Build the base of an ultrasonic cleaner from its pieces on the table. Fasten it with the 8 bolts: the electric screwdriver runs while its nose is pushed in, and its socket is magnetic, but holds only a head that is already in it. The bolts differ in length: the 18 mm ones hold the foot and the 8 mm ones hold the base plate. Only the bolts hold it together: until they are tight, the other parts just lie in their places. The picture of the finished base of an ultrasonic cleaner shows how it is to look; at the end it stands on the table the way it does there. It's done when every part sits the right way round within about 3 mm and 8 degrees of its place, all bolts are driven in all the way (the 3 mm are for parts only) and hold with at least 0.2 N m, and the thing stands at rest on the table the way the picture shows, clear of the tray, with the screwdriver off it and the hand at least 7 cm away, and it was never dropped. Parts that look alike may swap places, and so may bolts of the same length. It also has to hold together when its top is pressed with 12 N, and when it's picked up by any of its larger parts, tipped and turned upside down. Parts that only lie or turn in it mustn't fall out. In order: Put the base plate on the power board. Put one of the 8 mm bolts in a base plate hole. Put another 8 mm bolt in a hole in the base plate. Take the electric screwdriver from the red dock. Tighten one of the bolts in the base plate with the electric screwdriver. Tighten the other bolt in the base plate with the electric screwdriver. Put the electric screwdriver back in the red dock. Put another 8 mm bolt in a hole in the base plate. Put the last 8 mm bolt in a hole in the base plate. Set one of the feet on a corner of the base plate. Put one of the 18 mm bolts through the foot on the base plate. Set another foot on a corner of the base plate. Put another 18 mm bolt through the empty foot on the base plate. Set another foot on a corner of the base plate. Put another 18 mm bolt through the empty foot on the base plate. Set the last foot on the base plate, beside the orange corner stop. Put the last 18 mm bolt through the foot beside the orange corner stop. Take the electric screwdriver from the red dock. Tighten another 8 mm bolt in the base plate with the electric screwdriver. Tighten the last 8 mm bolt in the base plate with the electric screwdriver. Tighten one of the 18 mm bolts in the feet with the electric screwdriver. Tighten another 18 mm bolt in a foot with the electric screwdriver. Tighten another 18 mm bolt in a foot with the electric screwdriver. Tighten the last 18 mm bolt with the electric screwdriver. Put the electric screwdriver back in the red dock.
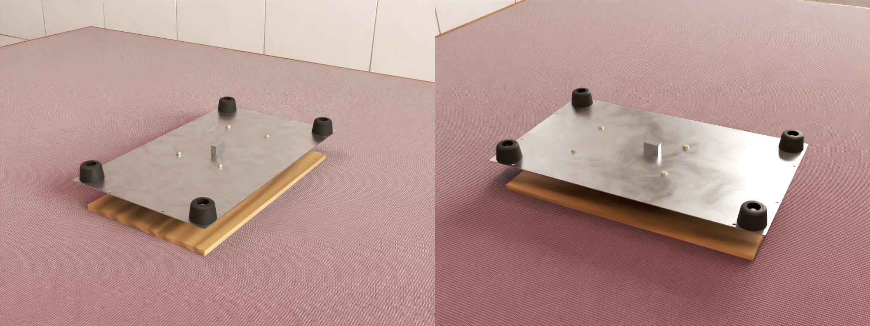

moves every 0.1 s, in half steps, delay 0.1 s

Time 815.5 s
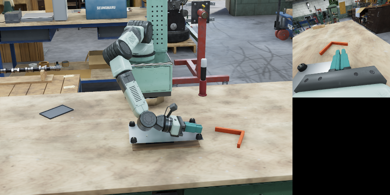C521 R556681624597522510510499401005e468610668

R500506500
R500504500
hold
hold
R500502500
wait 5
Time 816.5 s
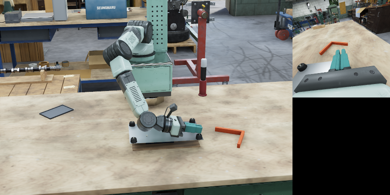C521 R556681624597522510510499401005e469610667

hold
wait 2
Re513490498
hold
hold
R500500500
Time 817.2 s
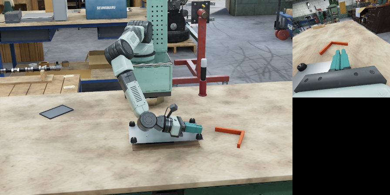C521 R556681624597522510510499401005e470609667

hold
hold
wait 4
R500504500
R500506500
R500508500
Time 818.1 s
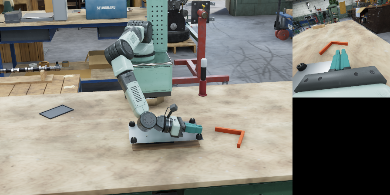C521 R556682624597522510510499401005e471610667

R500508500
R500508500
R500506500
hold
R500502500
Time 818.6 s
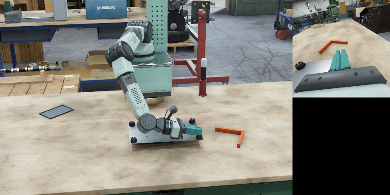C521 R556684624597522510510499401005e471611667

R500502500
hold
hold
hold
R501502502
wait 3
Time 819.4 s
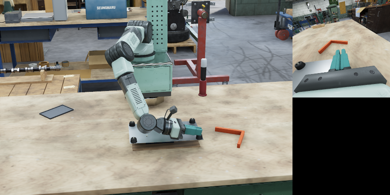C521 R556684624597522510510499401005e471611667

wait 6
Re509496498
hold
hold
hold
hold
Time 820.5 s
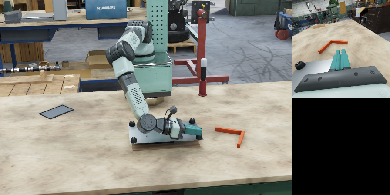C521 R556684624597522510510498401005e472611667

hold
hold
hold
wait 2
R500500500
R500500500500500500519
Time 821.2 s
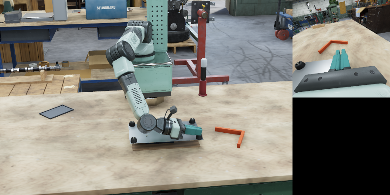C521 R556684624597522510510498401005e472611667

hold
hold
hold
hold
hold
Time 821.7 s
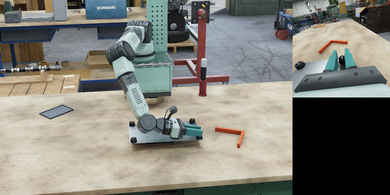C521 R556684624597522510510498401024e472611667

hold
hold
hold
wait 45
R500498500
R500484500
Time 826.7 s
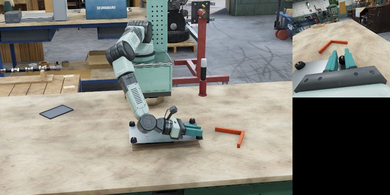C521 R556684624597522510510498401024e472611667

R500464500500500500505
R502444516500490503500
R505426539499476508500
R508422557495464514500
R509424566495456516505
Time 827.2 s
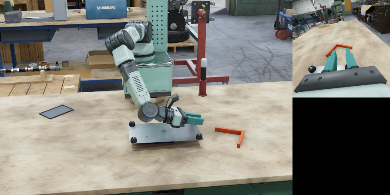C521 R557670630594526521522498402029e472599667

R507428572495452516500
R506426581492450516504
R504432585489446516500
R505438589488444514505
R505444589486444515500
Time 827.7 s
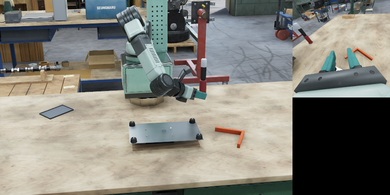C521 R559651650571542556563497422043e484575671

R506446588485442514504
R508452587483442510500
R512458586482442509504
R516458588482442509500
R521458587480444507504
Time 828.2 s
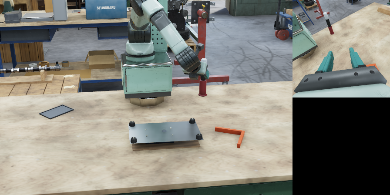C521 R562636677525561576596497471051e502553682

R529464581482450503500
R543470583484452502503
R549478581486456501500
R555480579484458499503
R557480575485458496500
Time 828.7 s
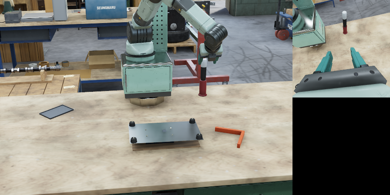C521 R573628700491573568599497515061e517544694

R554478572485456496500
R546480568484454495500
R543482567483448490500
R533488560484446489500
R527492560484448489500e531490537
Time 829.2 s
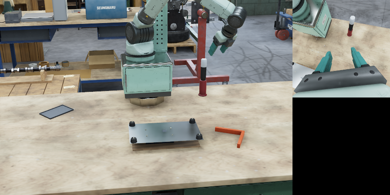C521 R586624718470583546581497559061e531540706

R524496562485446486500
R520500560486446485500
R518500564487446482500
R515500564490446483500
R511504567493444480500
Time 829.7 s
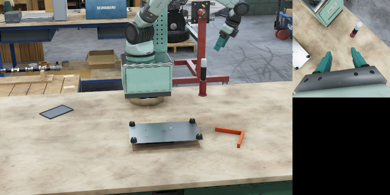C521 R591623736466592517540498592061e537536718

R505510564494446479500
R501516567494446479500
R496522568497446480500
R488526567500446480500e492488519
R479530566503446480500
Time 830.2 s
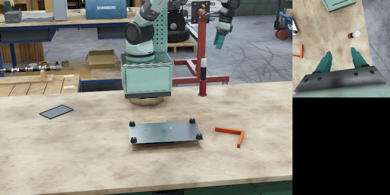C521 R590628754481598499489499599061e536532726

R465538564504446479500
R453544563506448481500
R455546557508454484500
R461544552508460487500
R477536530506476491500
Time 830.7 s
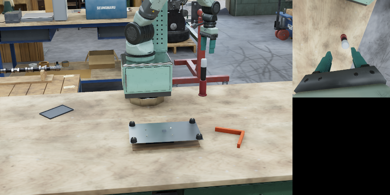C521 R580640770498600499445500584061e533529731

R489528508503490498500
R496516498
hold
hold
hold
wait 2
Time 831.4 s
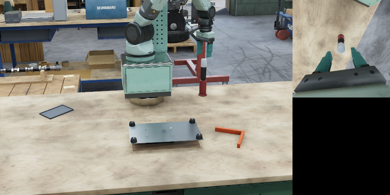C521 R578644771499600500442499581061e535530730

hold
hold
hold
hold
R500502500
hold
R500500500
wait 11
R500506500
R500516500
R499530498
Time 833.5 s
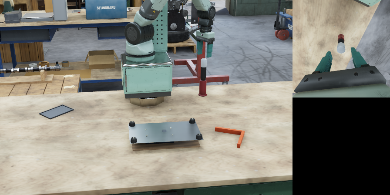C521 R578645771499600501442499581061e536530730

R499546498
R498558501500500500495
R500564500
R500556500499500498487
R500544500
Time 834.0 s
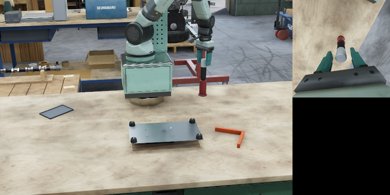C521 R578658771499600500442499581056e545536732

R500530500500500500494
R500518500
R500510500502500499460
R500504500502500499460
R499500498500500500469
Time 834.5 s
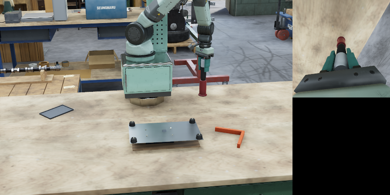C521 R578665771500600501442499581031e550539734

hold
hold
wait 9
Re496488531
hold
hold
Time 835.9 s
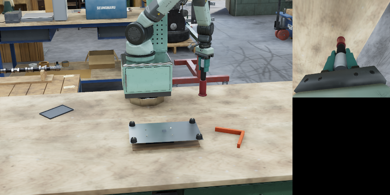C521 R578665771500600501442499581031e549538737

hold
hold
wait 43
R497490500
R496472501
R497446502
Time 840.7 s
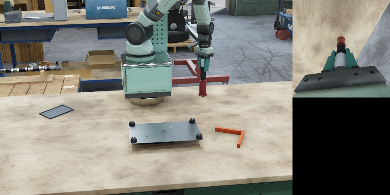C521 R578664771500600501442499581031e549537737

R500418503499500498500
R501402502
R501398502
R496418478500508500500
R486454435500520500500
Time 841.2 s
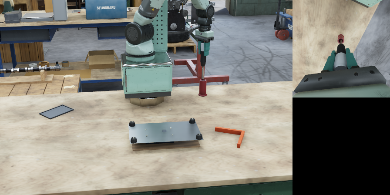C521 R577639770500600500444500583031e528524736

R477482407500526500500
R476492398500530500500
R476494395500530500500
R476494392500530500500e457492483
R475494391498530501500
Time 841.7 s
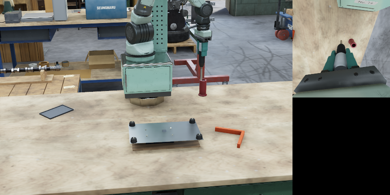C521 R571636745501600501465500594031e515521733

R474494396498530501500
R473494398497530500500
R475494404499528498500
R475492404500528500500
R472494400500530500500
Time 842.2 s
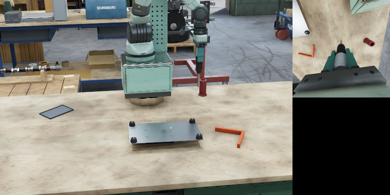C521 R563635714501600500496500600031e505520728

R469502406498530501500
R460512405498532501500
R453520405500530500500
R449522406500530500500
R447522410500532500500
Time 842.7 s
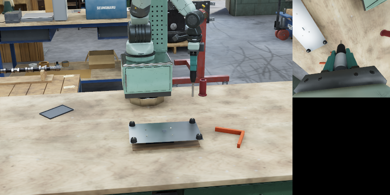C521 R552639688500600500524500597031e501524718

R449524413498532501500
R452526413498530501500
R452526413500530500500e480528450
R449524413500530500500
R448522414497532500500
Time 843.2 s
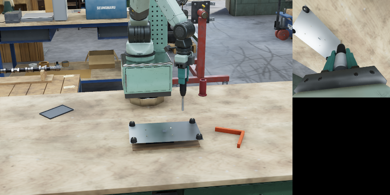C521 R539645666500600500549500587031e497529707

R454516422497530500500
R461512429500526500500
R472510446500518500500
R479508463500512500500
R492504479500508500500
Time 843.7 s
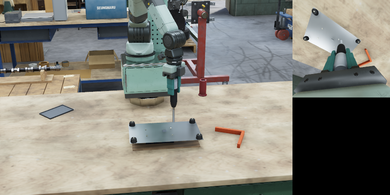C521 R528650648500600500568500573031e493536697

hold
R500498500
hold
hold
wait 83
R500502493504500502500
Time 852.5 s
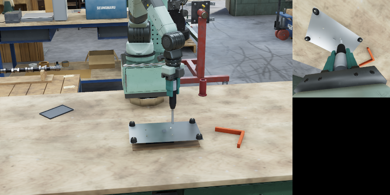C521 R528650646500600500570500572031e492537696

R502508479516500505500
R502514469526500505500
R503516468529500506500
R502514469526500505500
R501512474521500504500
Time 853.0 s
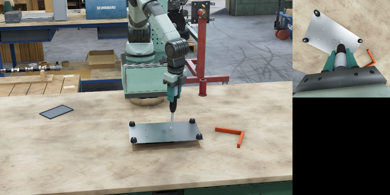C521 R528654639495597522570488570031e494551683

R500510477518500504500
R503508480516500505500
R501506484512500503500
R501504492508500501500
R501504494
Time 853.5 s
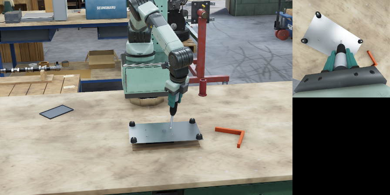C521 R528656634493593535570480568031e497562676

R500504497503500500500
R500504500
R500502500
hold
hold
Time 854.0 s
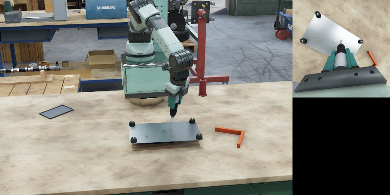C521 R528657634493593536570479568031e497564675

hold
Re518492507
hold
hold
hold
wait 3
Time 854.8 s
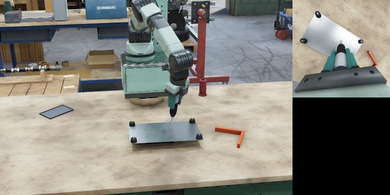C521 R528657634493593536570479568031e499563676

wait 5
R503498500
hold
R501500502501500502500
hold
hold
R502498499
